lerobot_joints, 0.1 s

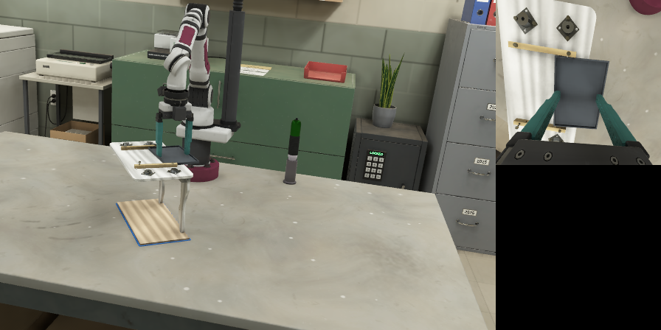R joints -6 21 98 -20 72 -53, 393 39 206, -1 0 -100, -63 78 0, 71. Camera 1778 473 669, -94 -15 -32, -19 98 9
{"j1.pos": -5.6, "j2.pos": 21.3, "j3.pos": 97.7, "j4.pos": -19.7, "j5.pos": 72.0, "j6.pos": -53.4, "grip.pos": 88}

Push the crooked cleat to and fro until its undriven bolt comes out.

{"j1.pos": -5.6, "j2.pos": 21.3, "j3.pos": 97.8, "j4.pos": -19.8, "j5.pos": 72.0, "j6.pos": -53.3, "grip.pos": 99}
